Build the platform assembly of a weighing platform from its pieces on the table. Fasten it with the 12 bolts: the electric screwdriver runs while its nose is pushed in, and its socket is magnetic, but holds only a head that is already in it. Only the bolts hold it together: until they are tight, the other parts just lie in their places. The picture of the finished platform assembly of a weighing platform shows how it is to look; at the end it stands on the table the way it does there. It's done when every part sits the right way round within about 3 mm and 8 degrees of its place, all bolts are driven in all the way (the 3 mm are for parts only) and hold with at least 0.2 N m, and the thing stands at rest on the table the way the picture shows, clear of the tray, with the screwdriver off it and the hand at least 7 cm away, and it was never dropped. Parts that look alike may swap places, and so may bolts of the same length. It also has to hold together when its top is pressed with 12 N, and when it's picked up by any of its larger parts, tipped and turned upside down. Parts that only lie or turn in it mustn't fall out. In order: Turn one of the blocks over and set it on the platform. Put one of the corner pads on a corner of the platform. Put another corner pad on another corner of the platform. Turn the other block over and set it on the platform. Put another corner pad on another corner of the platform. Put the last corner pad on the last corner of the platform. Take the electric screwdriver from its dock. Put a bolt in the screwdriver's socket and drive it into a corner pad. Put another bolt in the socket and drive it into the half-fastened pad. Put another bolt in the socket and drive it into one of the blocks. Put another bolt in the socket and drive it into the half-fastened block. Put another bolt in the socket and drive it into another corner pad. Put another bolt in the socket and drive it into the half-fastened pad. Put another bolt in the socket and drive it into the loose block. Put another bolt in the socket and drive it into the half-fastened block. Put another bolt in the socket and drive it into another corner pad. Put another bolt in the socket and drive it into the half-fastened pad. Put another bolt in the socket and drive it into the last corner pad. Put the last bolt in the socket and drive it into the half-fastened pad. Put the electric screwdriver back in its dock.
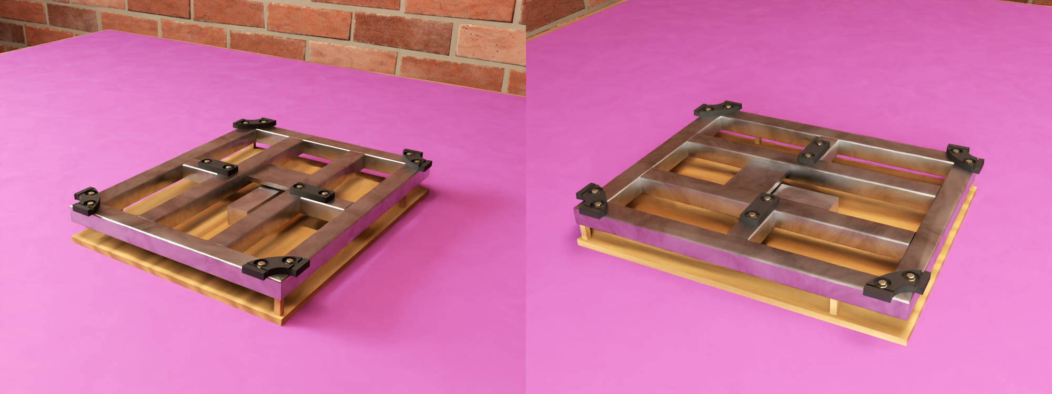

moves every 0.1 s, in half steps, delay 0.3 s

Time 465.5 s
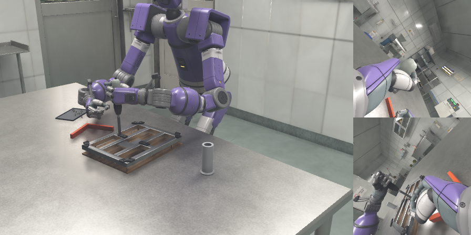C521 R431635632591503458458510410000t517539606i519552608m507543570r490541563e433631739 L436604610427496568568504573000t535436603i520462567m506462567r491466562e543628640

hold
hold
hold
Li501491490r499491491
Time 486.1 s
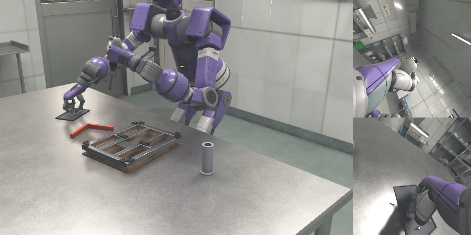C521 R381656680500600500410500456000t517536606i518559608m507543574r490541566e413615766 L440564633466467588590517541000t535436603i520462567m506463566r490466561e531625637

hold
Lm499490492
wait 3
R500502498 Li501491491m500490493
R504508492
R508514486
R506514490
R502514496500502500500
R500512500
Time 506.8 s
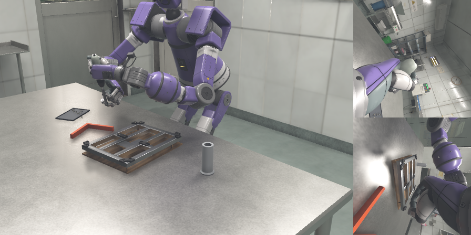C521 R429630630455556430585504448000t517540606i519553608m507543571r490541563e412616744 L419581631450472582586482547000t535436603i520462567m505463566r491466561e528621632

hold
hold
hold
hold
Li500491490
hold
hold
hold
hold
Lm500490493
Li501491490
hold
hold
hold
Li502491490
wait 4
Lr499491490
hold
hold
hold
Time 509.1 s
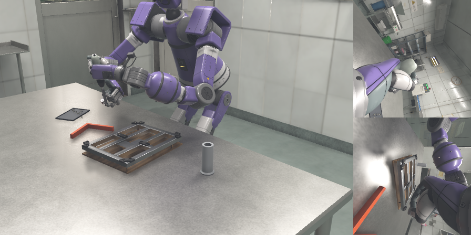C521 R429630631455556430585504448000t517540606i519553608m507543571r490541563e412616745 L419581631450472582586482547000t535436603i520462567m505463566r490466561e528621632

Li501491491
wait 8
Lr499491491
Li500491490
hold
hold
hold
Lm501490492
Li501491490
hold
hold
hold
Lm500490492
Li502491490
hold
hold
Lm499490492
hold
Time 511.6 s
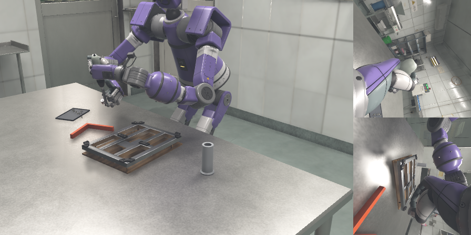C521 R429630631455556430585504448000t517540606i519553608m507543571r490541563e412616745 L419581631450472582586482547000t535436603i520462567m506463566r490466561e528621632

hold
Lm500490493
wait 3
Li501491491
R500502500
Ri500499500 Lr500491490
Rt500499500i500501500
Rt500498500i500502500
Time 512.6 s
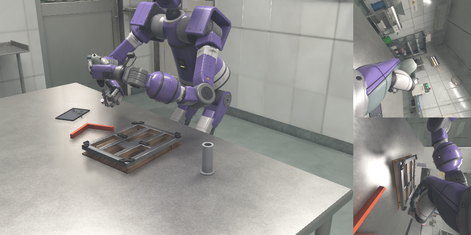C521 R429630631455556430585504448000t517540606i519553608m507543571r490541563e412616745 L419581631450472582586482547000t535436603i520462567m505463566r490466561e528621632

Rt500497500i500503500
Rt500495500i499506500m500500501r500500501
Rm500500502r500500502 Li500491490
Rr500500503
R502498502m499500502 L498500498
R506490514 L494498486
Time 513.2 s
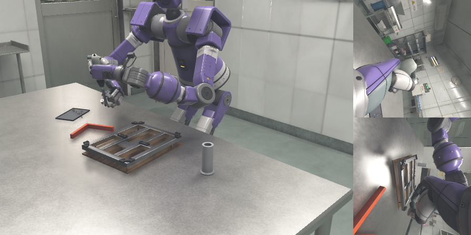C521 R429631631455556430585504448000t517537606i519556608m507543571r490541563e412616745 L419581631450472582586482547000t535436603i520462567m505463566r491466561e528621632

R508484528502502498500 L490496472
R499488540510508492500 L487498462498496500500i501491490
R485496546518516486500 L487502458496494500500r499491490
R469506548528526480500 L487504450494492500500
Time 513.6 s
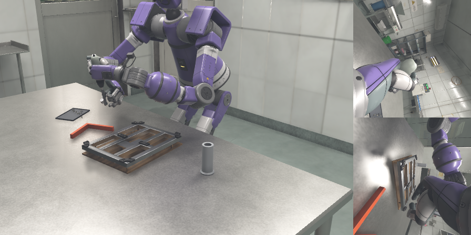C521 R430630632455556430585504448002t517534606i518560608m506543573r490541566e412616746 L419581630450472582586482547000t535436603i520462567m505463566r491466561e527620632

R457514547532534474500i500499500 L489506448492488500500
R451518543532540470500 L489508446490484500500
R447522541530544468500 L489508446488482500500i502491490
R444524537524548468500 L489508446486478500500
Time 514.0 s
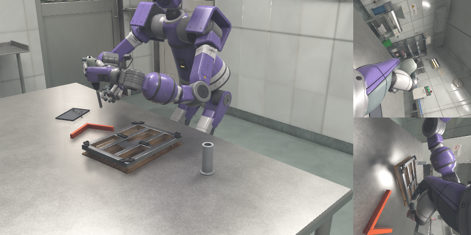C521 R427630642454569444579503439002t517534606i518560608m506543574r490541566e410615750 L416581620447473580585484551000t535436603i520462567m505463566r491466561e522618630

R444526537520550468500 L487510446486476500500
R443526539514550470500 L487512446486476500500
R441528543512554470500 L487512444484474498500
R441528543508556472500 L489512446484474498500
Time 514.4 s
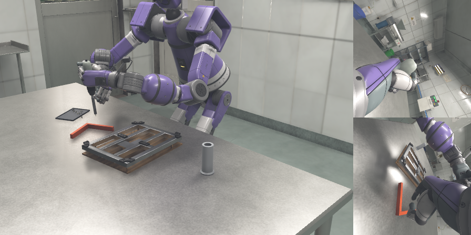C521 R415635652460588475556502417002t517534606i518559608m506543574r490541566e409613752 L413583608437479575577490563000t535436603i520462567m505463566r491466561e520616629

R445528541504554474500 L491514450486476498500r499491491
R449530539500556478500 L491518456488478496500
R450532537498558480500 L491520460488480496500
R456532533498558480500 L492522468490484496500
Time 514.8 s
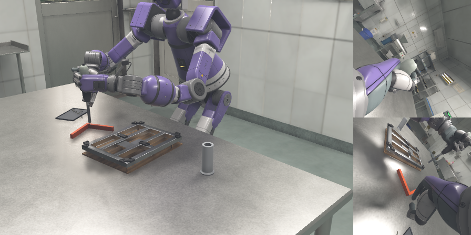C521 R403641662477597496519501402002t517534606i518559608m506543574r490541566e410614758 L410586596424487564564497576000t535436603i520462567m505463566r491466561e518614629

R462530529496556484500 L494524474494488498500
R472530522496546490500 L496526480496492498500i501491491
R482530516496532494500 L498528486496494498500
R490528510498518496500 L498528492
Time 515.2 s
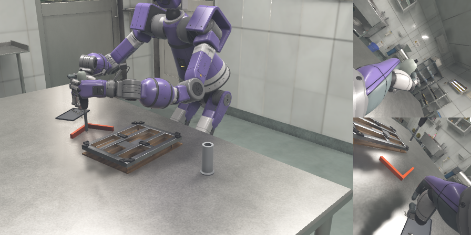C521 R393648670494600502476500403002t517534606i518559608m506543574r490541566e414617764 L408591587415493553553503585000t535436603i520462567m505463566r490466561e516614629

R496524504 L498524498
L500514500
R500504500
hold
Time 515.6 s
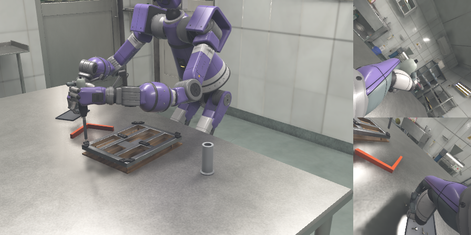C521 R389655674500600500452500412002t517534606i518559608m506543574r490541566e418620767 L407597583413494549549505587000t535436603i520462567m505463566r490466561e514615631

hold
hold
hold
Li500491490
hold
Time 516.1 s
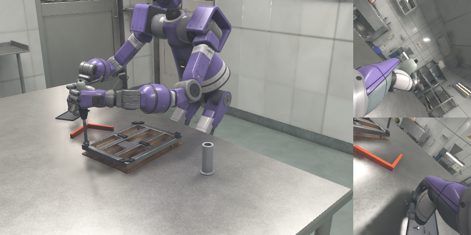C521 R389656674500600500452500412002t517534606i518559608m506543574r490541566e419620767 L407599583413494549549505587000t535436603i520462567m505463566r490466561e514615631

hold
hold
hold
Lm501490492
Li501491490
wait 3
Li502491491
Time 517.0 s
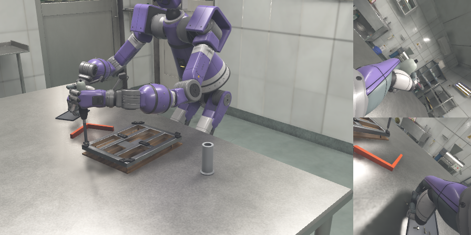C521 R389656674500600500452500412002t517534606i518559608m506543574r490541566e419620767 L407599583413494549549505587000t535436603i520462567m506463566r490466561e514615631

Lm500490492
hold
hold
Lm499490492
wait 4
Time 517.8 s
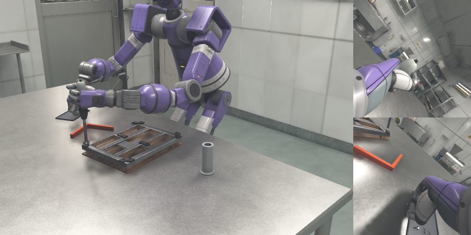C521 R389656674500600500452500412002t517534606i518559608m506543574r490541566e419620767 L407599583413494549549505587000t535436603i520462567m506463566r490466561e514615631

Li501491490m500490493
hold
hold
hold
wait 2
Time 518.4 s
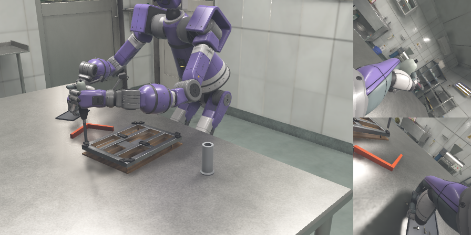C521 R389656674500600500452500412002t517534606i518559608m506543574r490541566e419620767 L407599583413494549549505587000t535436603i520462567m505463566r490466561e514615631

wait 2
Lr500491490
hold
Li500491491
R506504498 L500500500
R514510494 L502504500
R516514492500502500500 L502506500
R508514496 L502504500
